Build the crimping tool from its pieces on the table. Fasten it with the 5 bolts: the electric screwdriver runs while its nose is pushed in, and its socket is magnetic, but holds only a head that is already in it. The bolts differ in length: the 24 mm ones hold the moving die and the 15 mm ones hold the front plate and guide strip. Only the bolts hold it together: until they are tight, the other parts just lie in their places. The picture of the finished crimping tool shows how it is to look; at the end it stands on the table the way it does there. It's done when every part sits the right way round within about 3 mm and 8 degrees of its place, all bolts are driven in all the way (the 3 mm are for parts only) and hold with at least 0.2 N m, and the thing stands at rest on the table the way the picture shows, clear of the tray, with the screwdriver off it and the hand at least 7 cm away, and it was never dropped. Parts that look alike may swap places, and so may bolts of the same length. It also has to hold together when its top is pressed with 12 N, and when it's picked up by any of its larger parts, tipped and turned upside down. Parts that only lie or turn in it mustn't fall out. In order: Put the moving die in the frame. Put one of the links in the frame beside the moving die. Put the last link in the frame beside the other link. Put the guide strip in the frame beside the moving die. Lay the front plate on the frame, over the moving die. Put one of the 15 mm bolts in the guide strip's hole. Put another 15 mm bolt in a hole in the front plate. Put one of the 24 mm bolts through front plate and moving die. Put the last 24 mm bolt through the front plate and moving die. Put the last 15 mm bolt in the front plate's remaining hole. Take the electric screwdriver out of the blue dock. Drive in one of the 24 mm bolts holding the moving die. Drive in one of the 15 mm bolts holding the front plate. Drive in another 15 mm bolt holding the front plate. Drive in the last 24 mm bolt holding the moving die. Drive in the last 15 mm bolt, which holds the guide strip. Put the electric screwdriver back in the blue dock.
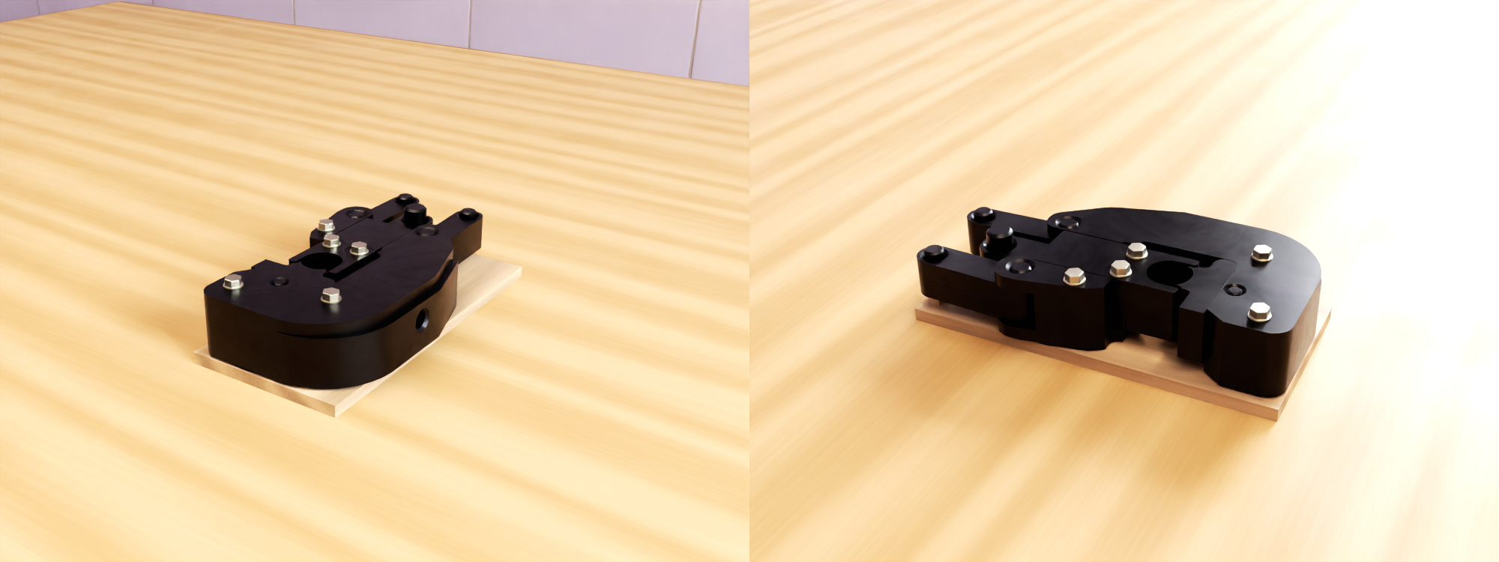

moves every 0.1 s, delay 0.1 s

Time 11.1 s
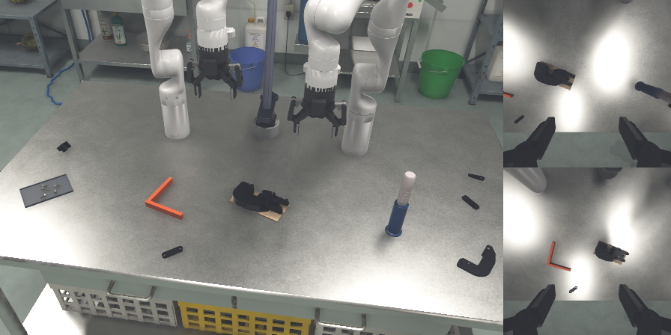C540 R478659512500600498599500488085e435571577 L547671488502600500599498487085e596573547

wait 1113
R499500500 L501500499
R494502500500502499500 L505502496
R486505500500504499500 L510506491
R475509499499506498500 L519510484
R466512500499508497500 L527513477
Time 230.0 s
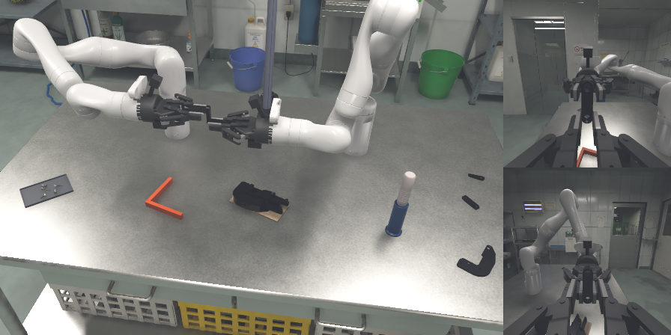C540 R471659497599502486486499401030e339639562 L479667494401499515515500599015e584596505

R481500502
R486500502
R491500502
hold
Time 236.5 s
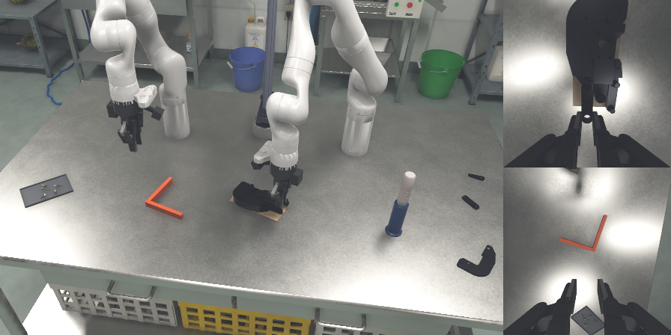C540 R421692505498600499488499401030e404576572 L527731489500600502546499589015e547590535

hold
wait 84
L500503500
L500506500
L501507501
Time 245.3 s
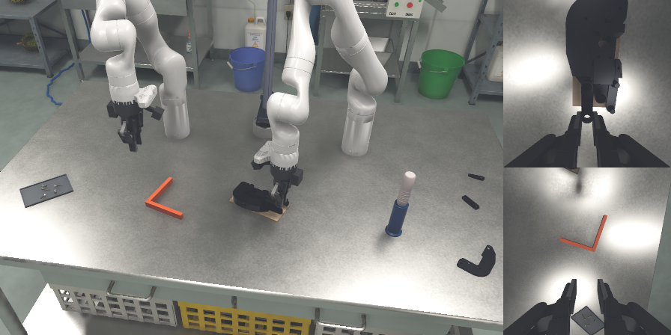C540 R421692505498600499488499401030e404576572 L527731488500600502546499589015e546591534

L501504500
L500503500
L500502500
L500502501
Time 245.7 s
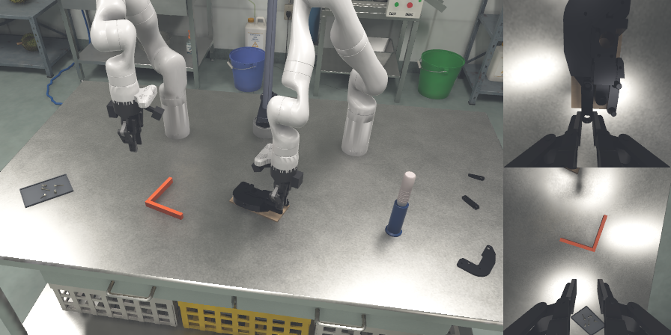C540 R421692505498600499488499401030e404576572 L527733489500600502546498589015e546591533

L500502501
hold
hold
L500500500
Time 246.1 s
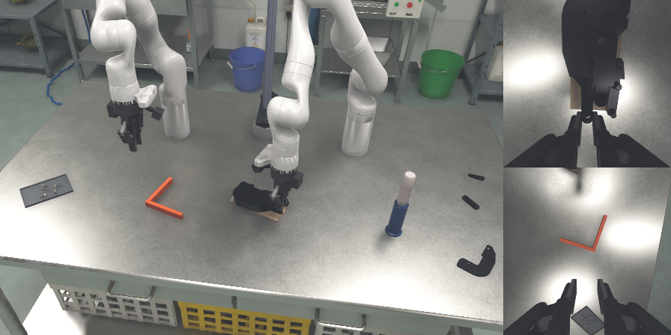C540 R421692505498600499488499401030e404576572 L528734489500600502546499589015e546591533

hold
L499500499
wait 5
L500500500
L500502500
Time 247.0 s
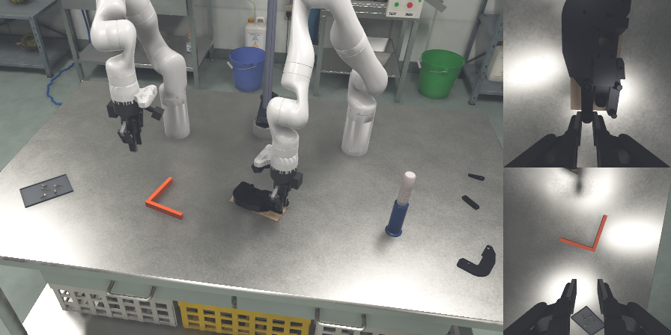C540 R421692505498600499488499401030e404576572 L527734489500600502546498589015e546592533

L500504500
L500506500
L500506500
L500505500
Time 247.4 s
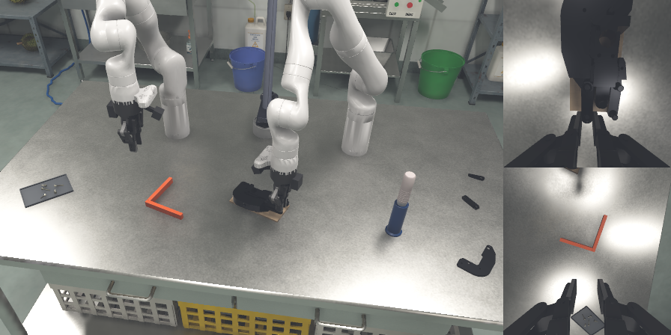C540 R421692505498600499488499401030e404576572 L527736489500600502546498589015e545592532

L500504500
L500503500
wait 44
L500502500500500500514
L500502500500500500506
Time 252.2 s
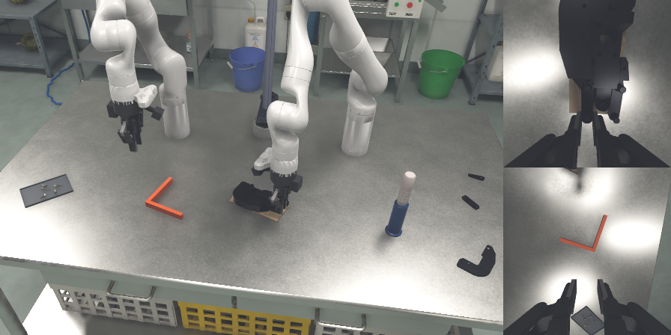C540 R421692505498600499488499401030e404576572 L527737489500600502546498589015e545593531

hold
hold
hold
L500497500
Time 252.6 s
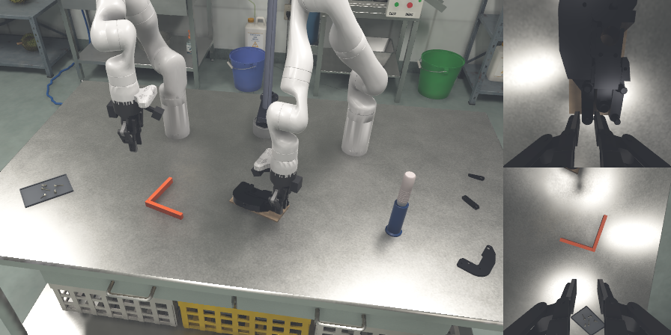C540 R421692505498600499488499401030e404576572 L527737489500600502546498589021e544593531

L500493500
L500487499
L502482500500499500500
L506477501500496500500
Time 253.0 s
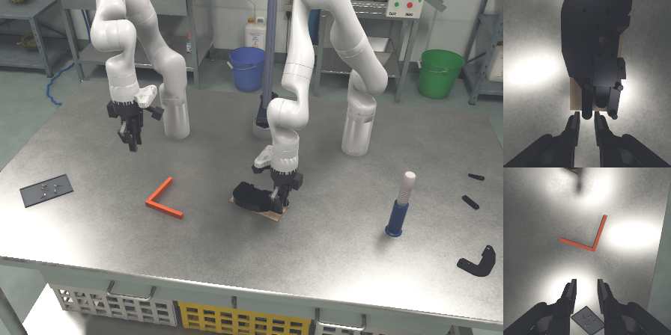C540 R421692505498600499488499401030e404576572 L528732489500600501546499589021e547591534

L512474502500493500500
L520471502500489499500
L525469502500485500500
L530469503501482500500e521483520
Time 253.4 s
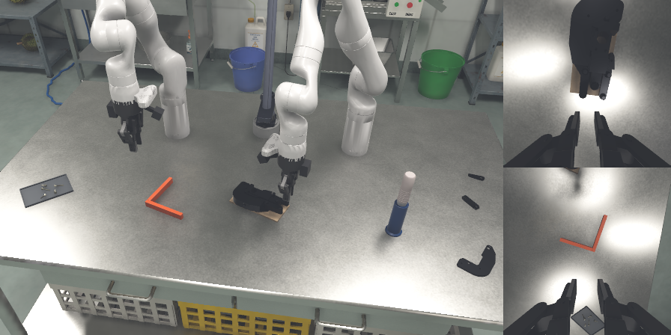C540 R421692505498600499488499401030e404576572 L535721490500600501532499595021e554584541

L534470503501481500518
L534471503501480499500
L534473503500480499500
L533476503500480499500
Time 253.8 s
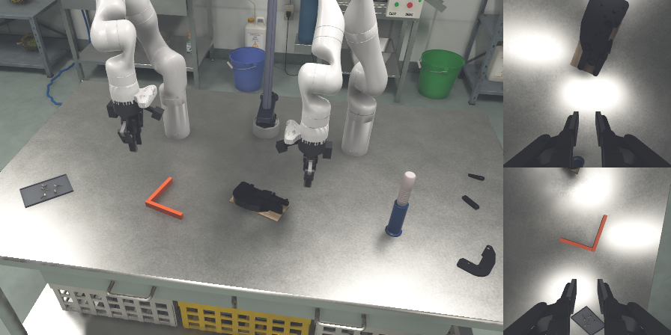C540 R421692505498600499488499401030e404576572 L549708491499600502504498600040e564577549

L534479503500480499500
L533480503501480500500
L533480502501481500500
L533483503501481499500
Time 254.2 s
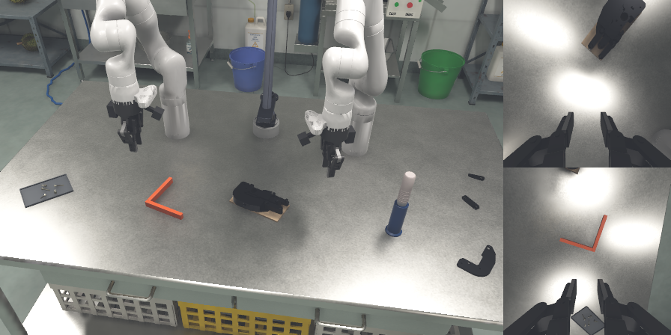C540 R421692505498600499488499401030e404576572 L562699493499600502476498597039e574573555

L534486504500480499500
L533490503500480499500
L533492503500480500500e510497508
L532493503501480500500
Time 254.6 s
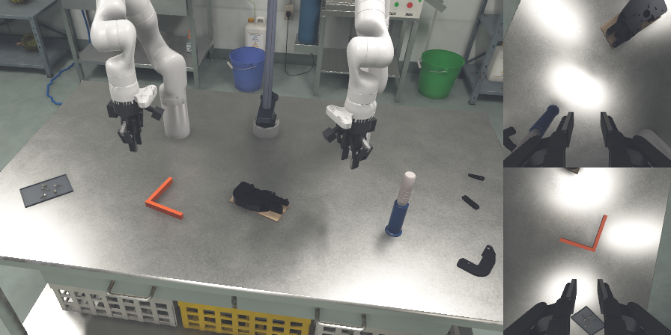C540 R421692505498600499488499401030e404576572 L576695495499600502449498586039e580571560

L533494503500480500500
L533497502500481499500
L533500502500481499500
L533502503501480499500
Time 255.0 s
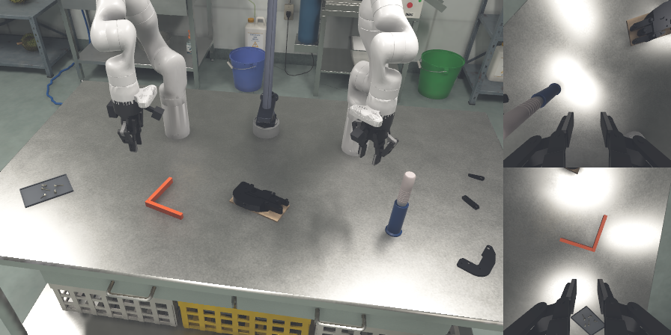C540 R421692505498600499488499401030e404576572 L589693496498600501427498568039e584571561

L534504504501480500500
L534506504500480500500
L533508503500480499500
L532510503500481499500
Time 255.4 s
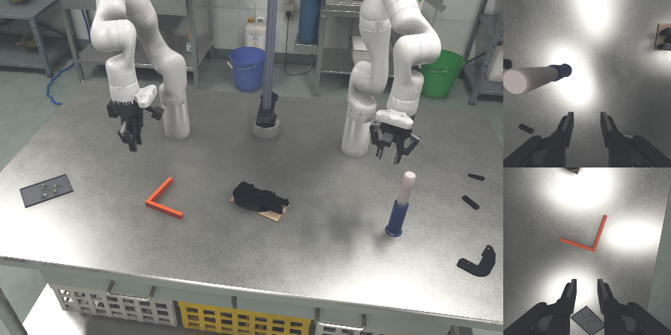C540 R421692505498600499488499401030e404576572 L603695498498600501410497544039e584571559

L533512503500481500500
L534514503500480500500
L534516502500480499500e491508471
L533519503500480499500
